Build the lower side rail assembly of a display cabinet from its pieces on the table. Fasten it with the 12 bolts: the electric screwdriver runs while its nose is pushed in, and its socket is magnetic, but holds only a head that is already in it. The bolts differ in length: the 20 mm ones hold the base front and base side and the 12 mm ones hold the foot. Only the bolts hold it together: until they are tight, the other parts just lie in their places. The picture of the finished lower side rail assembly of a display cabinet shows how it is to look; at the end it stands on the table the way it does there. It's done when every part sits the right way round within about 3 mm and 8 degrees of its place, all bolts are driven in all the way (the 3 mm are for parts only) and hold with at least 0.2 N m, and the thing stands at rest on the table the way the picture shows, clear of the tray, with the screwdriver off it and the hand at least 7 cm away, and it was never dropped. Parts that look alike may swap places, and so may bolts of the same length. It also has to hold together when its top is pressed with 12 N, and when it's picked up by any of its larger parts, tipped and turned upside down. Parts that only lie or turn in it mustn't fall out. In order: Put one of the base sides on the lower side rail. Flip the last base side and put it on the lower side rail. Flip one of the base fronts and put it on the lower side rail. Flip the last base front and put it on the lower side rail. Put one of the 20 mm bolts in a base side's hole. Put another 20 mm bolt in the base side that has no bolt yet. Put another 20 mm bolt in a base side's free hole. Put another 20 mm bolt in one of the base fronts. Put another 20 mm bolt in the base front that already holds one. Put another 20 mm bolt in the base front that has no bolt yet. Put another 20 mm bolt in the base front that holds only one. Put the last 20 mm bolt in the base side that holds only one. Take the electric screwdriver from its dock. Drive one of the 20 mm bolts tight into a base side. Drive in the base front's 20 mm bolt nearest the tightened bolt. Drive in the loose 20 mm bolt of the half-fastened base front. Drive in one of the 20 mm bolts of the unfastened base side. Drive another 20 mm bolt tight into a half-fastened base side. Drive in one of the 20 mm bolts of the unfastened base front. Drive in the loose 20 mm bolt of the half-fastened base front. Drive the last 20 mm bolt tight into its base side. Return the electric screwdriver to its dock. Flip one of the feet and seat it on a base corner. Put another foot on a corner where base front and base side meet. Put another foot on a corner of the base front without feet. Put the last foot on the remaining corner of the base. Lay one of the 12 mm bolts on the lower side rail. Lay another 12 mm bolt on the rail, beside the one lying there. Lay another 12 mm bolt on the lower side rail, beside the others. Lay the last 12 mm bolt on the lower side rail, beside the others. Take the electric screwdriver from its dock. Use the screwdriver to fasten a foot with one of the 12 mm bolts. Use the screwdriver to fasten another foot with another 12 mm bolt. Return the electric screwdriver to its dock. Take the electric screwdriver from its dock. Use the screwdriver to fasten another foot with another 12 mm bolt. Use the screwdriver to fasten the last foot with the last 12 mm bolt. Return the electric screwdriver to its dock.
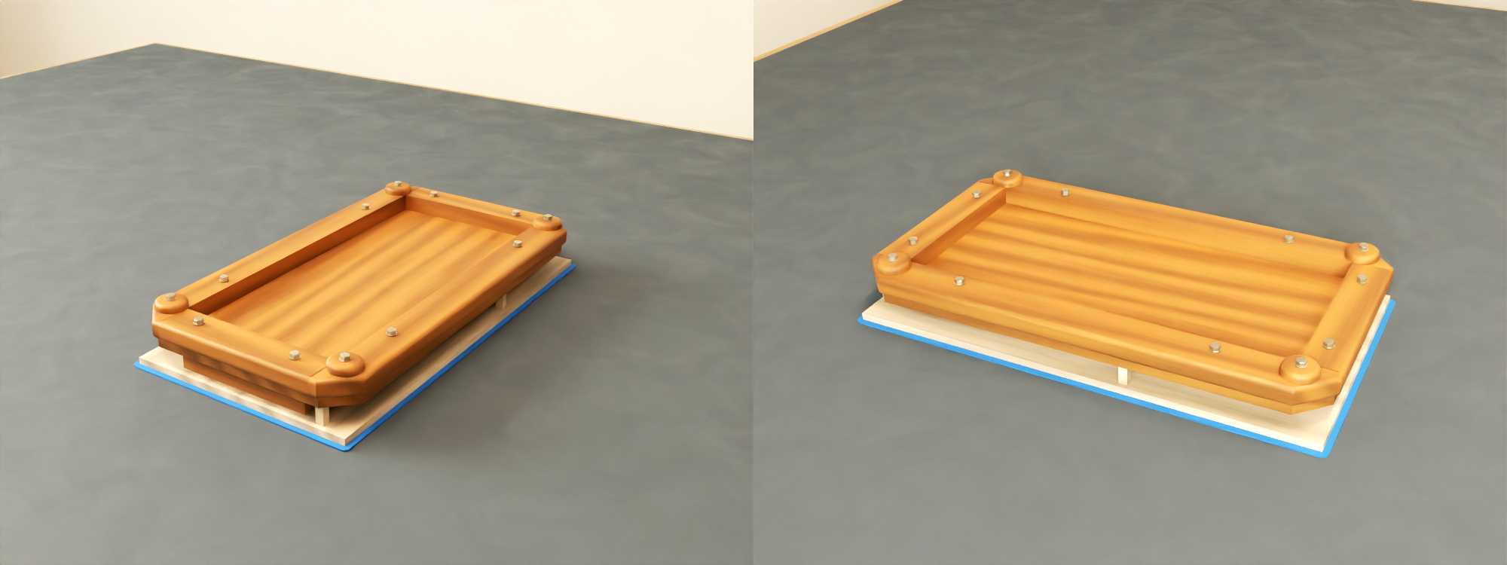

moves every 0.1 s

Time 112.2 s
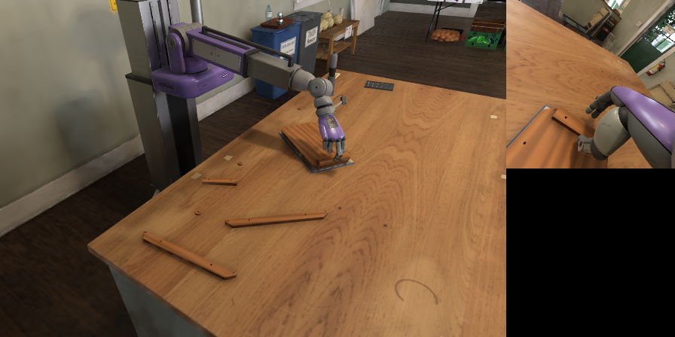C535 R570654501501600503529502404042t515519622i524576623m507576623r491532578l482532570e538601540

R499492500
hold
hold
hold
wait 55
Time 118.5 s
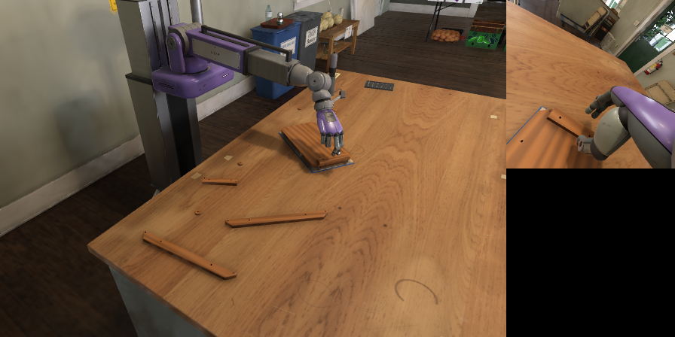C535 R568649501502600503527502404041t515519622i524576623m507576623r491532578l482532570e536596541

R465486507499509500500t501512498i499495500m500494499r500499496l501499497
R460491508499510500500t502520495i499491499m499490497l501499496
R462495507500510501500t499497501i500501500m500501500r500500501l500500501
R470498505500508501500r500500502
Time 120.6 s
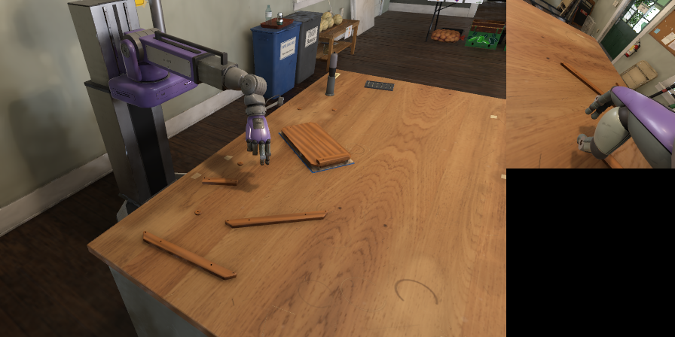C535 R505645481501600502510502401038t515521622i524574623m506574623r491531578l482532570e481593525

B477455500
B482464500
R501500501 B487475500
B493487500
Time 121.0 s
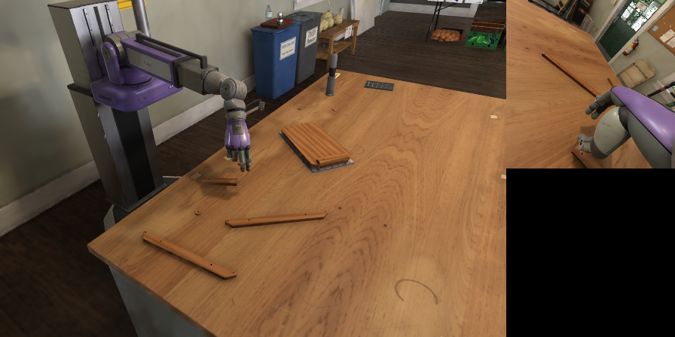C535 R491645474502600502510502401038t515521622i524574623m506574623r491531578l482532570e466593517

hold
hold
hold
hold
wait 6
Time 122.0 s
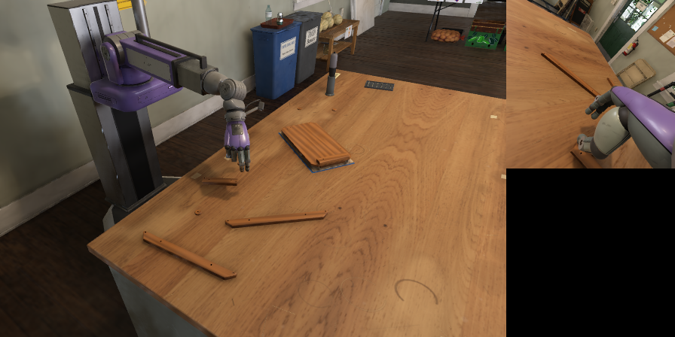C535 R491645474501600502510502401038t515521622i524574623m506574623r491531578l482532570e465593517

hold
R494499501500501500500
R484499503500504500500
R473503506500507500500
R465511508500509500500
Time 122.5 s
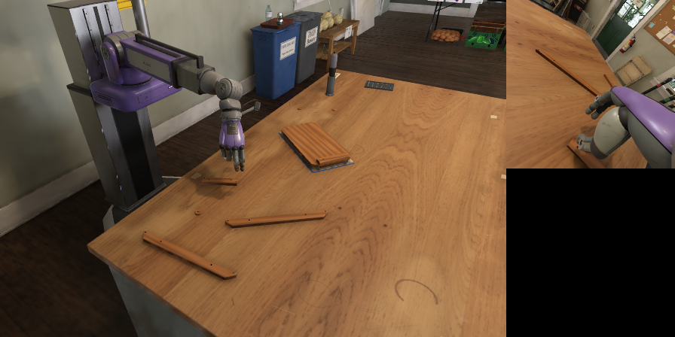C535 R486646475502600502505502400038t515521622i524574623m506574623r491531578l482532570e461593518

R465519508500509501500
R468527507500509501500
R474528505500507501500
R480523504500505501500
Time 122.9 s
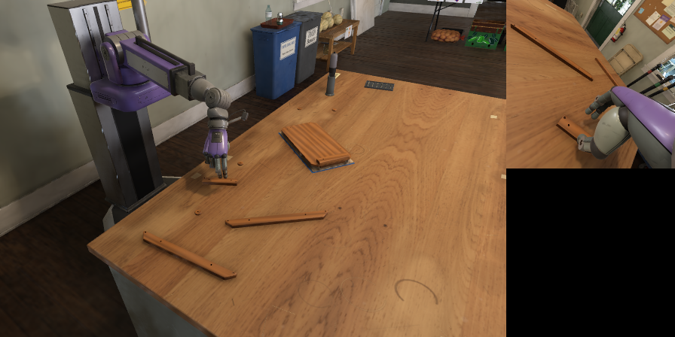C535 R473656478501600502493502400038t515521622i524574623m506574623r491531578l482532570e452601522

R486515503500503501500
R493507502500502500500
R498501500
hold
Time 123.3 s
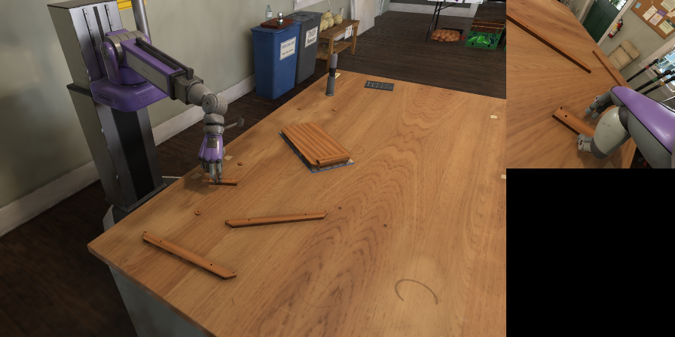C535 R470660479501600501490501401038t515521622i524574623m506574623r491531578l482532570e450605523

hold
hold
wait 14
R500503500
R501510500499499501500
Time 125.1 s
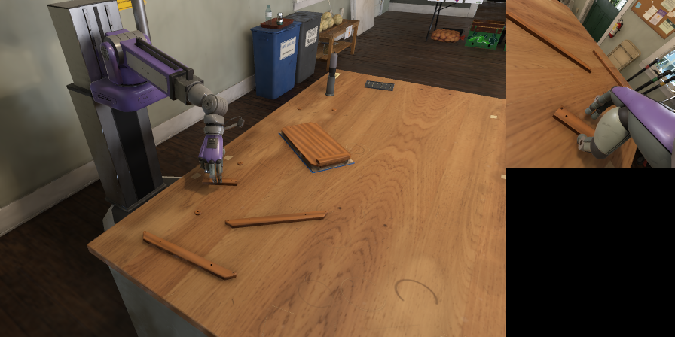C535 R470661479501600501490501401038t515521622i524574623m506574623r491531578l482532570e450605523

R501513499
R500513499
R499508500
hold
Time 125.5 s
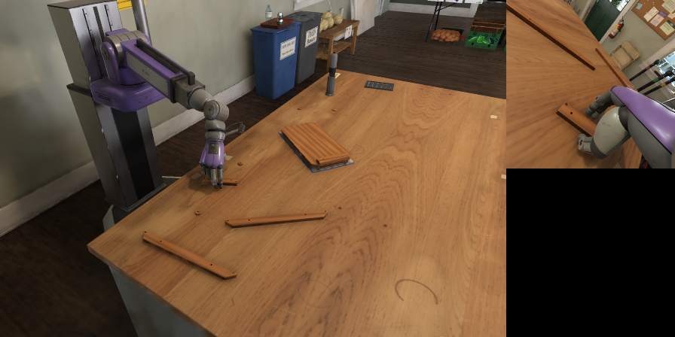C535 R470665478500600500491500400038t515521622i524574623m506574623r491531578l482532570e451609523

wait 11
R499500500
R499501500m500499499
hold
Rt500502500i500499500m500497500
Rt500504500i500496500m500496500
hold
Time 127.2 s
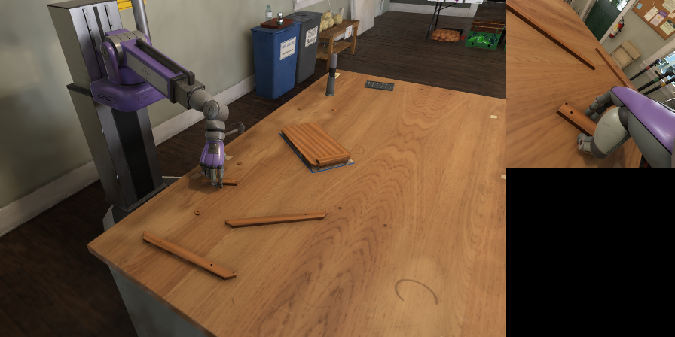C535 R470666479500600501491501400036t515522622i524573623m506572623r491531578l482532570e451610523

Rt500505500i500497500m500496500
Ri500497500m500496500
R500500499t500505500i500497500
Rt500505500i500497500m500496500
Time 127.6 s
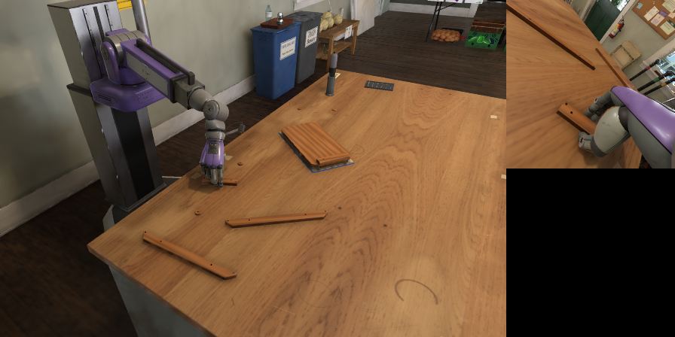C535 R470665479500600501491501400028t515524622i524569623m506567622r491531578l482532570e451609523

Rt500505500i500497500m500496500
Rt500505499i500497500m500496500
Rt500506499i500497500m500501500
Rt500501500i500496500
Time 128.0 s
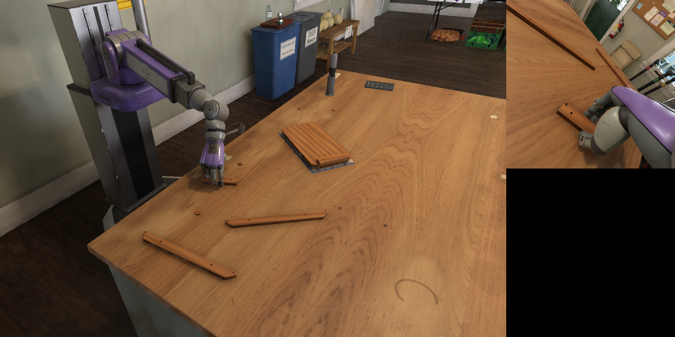C535 R470665478500600501491501400023t515527622i524565623m506565623r491531578l482532570e451609523

Rt500501500i500499500m500499500
Rt500506498m500496499r500500498l501500499
Rt501510497i499497499m500494499r500499496l501499496
Rm500496499l502499496
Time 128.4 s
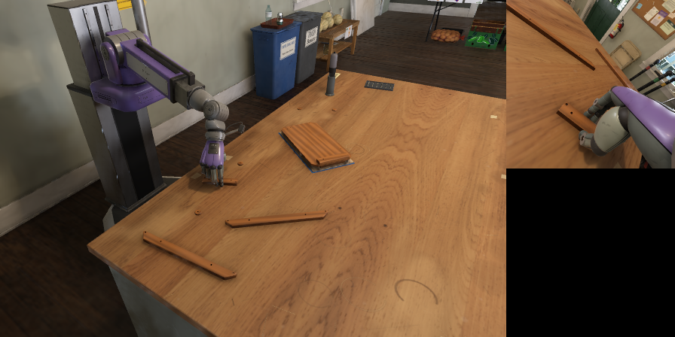C535 R470665478500600501491501400022t515528622i523565623m507564623r492531576l482532568e451609523

Ri500496499m500495499r500499496l502499496
Rr500499496l501499496
Rr500499496l501499496
Rr500499496l501499496
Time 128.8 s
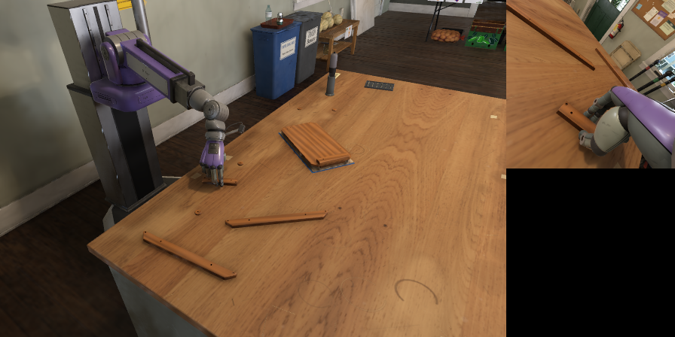C535 R470665478500600500491500400022t515528622i524565623m507564623r492529572l483530563e451610523

R499498500r500499496l501500497
R499488498500499500500r500499496
R499478494500495500500m499495498r500499496l500501498
R497474482500486501500r500500496
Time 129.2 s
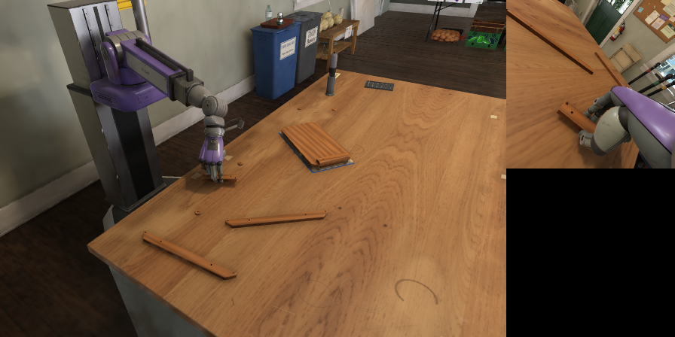C535 R470660477500600500496500400022t515528622i524565623m506564623r492528568l484531559e450606522

R494477470500476502500l500501499
R493484462500471502500r500500497
R492492460500469501500r500500497
R492503459499468501500
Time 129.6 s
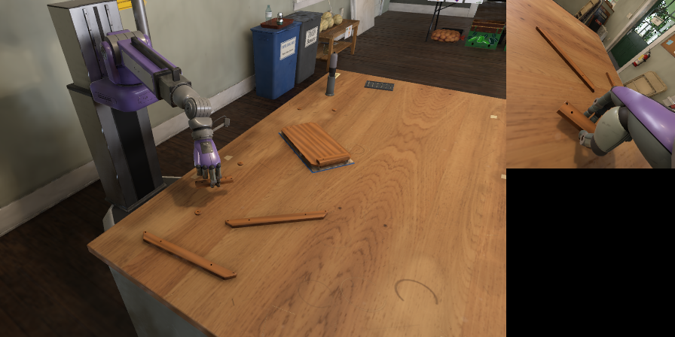C535 R467655462496600500536501407022t515528622i524565623m506564623r492528566l483531558e442600508

R492512461498469501500r500501498
R493516468498474501500
R494514475499480500500
R496508487500489500500
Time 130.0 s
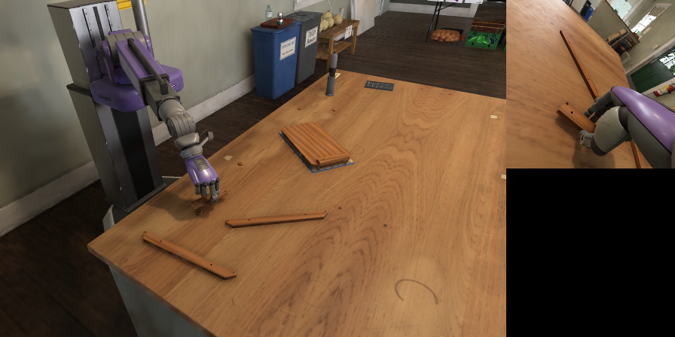C535 R465660449495600497565501424022t515528622i524565623m506564623r492529565l483531558e434605492

R498503495
hold
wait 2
R500500501
R500504501
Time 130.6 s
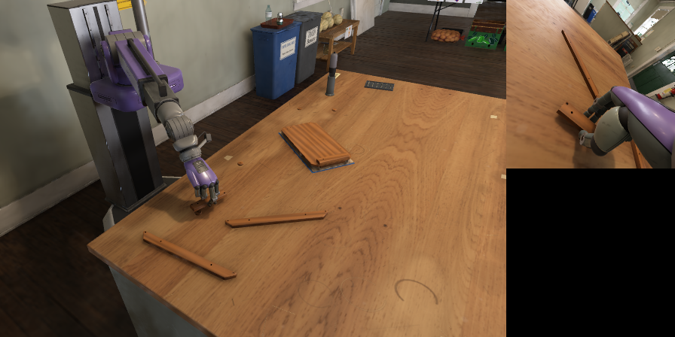C535 R465661449495600497565501424022t515528622i524565623m506564623r492529565l483531558e434606491

R499507501
R499508500
R500506500
R500504501
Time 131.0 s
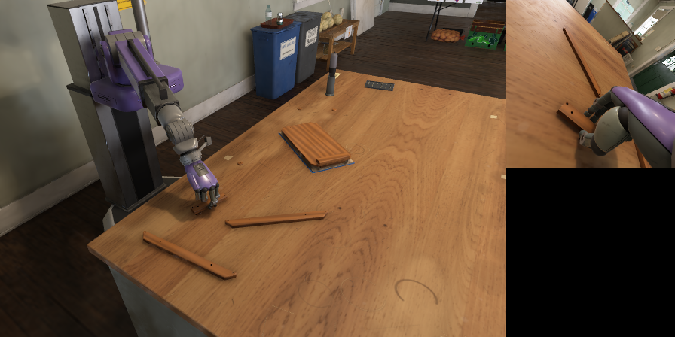C535 R465664449495600497565500424022t515528622i524565623m506564623r492529565l483531558e434609491

hold
hold
hold
hold
Rt500505499i500498500m500498499
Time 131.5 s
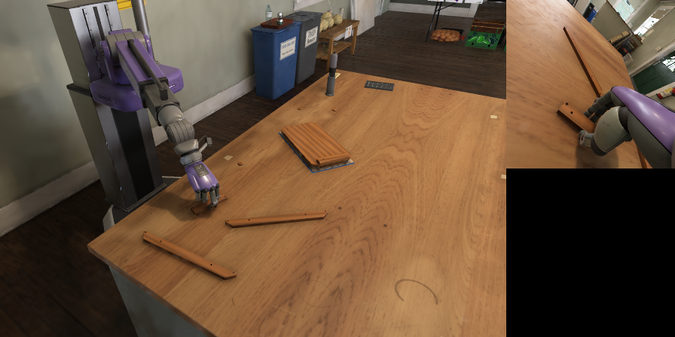C535 R465665449495600497565501424021t515528622i524565623m506564623r492529565l483531558e434609491

Rt500501500i500499500m500499500r500500499l501500500
Rt500499500i500501500m500501500r500499500l500500501
Rr499500500l499500500
Rt500499500i500501500m500501500r500501500l500500501
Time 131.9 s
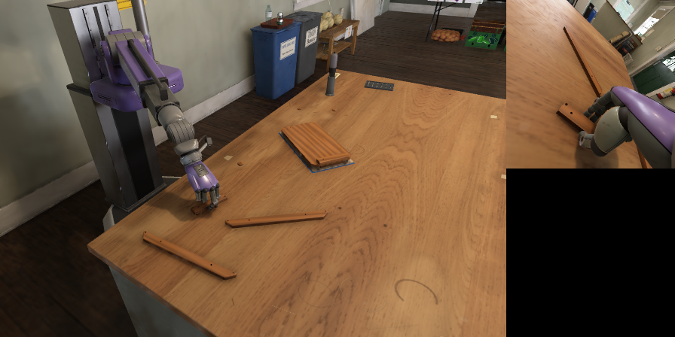C535 R465664449495600497565501424025t515526622i524566623m506565623r492529566l482531558e434609491

R499499500t500499500i500502500m500501500r500501500l501500500
Rt500495500i500505500m500504500l501500500
Ri500506500m500507500r500500503l500500502
R500499500t500497500r499502505l500499506
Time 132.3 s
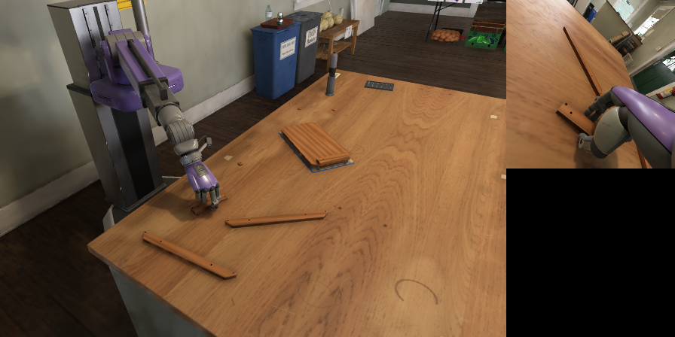C535 R464664449495600497565501424034t515522622i524571623m506571623r492530567l483531559e433609491

Rr499501509l499501510
Rl500501506
Rr500500505l500501505
Rt500498500i500503500m500502500r500501503
Rt500497500i500504500m500503500l500501502
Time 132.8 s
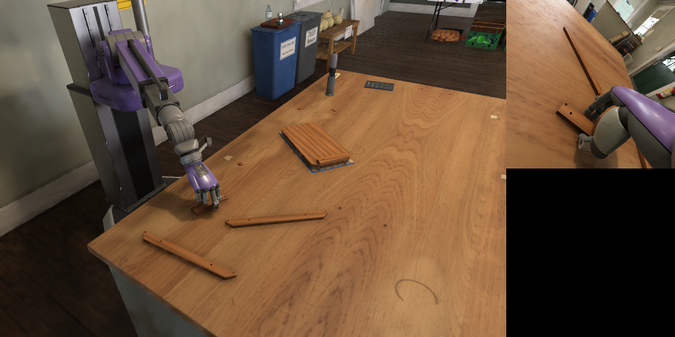C535 R465664449495600497565501424037t515521622i524573623m506573623r492531577l482532568e434609491

Rl500501502
Rt500499500l500501502
R499497500l500500502
R499495500
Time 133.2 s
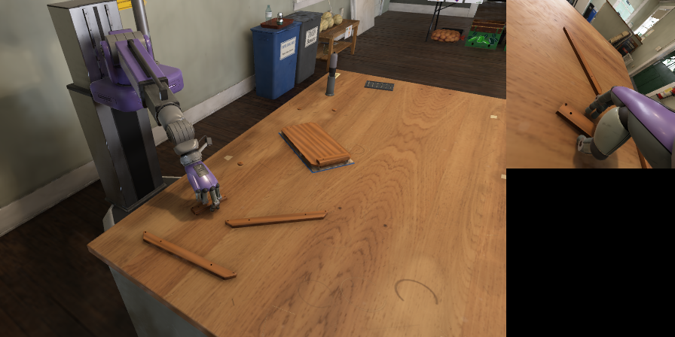C535 R465664449495600497565501424042t515519622i524576623m506576623r491532578l482533569e434609491

R500493501
R500490501
R500488500
R499488500
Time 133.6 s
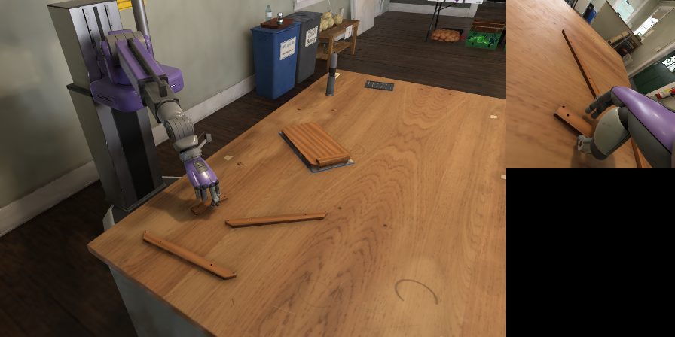C535 R465661449495600497565501424042t515519622i524576623m506576623r491532578l482532570e434606491

R499490500
hold
R500498500
hold
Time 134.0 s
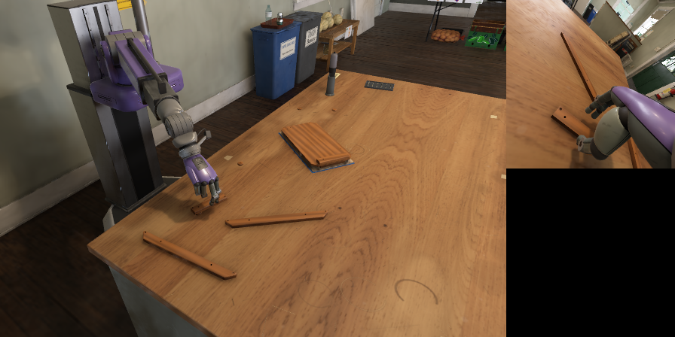C535 R465658449495600497565501424042t515519622i524576623m506576623r491532578l482532570e433604491

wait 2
Rt500499500i499502500m500500499
Rt500492501i498509500m499492497
Rt500482501i496519498m499479487
Rt500476500i494523496m499467474
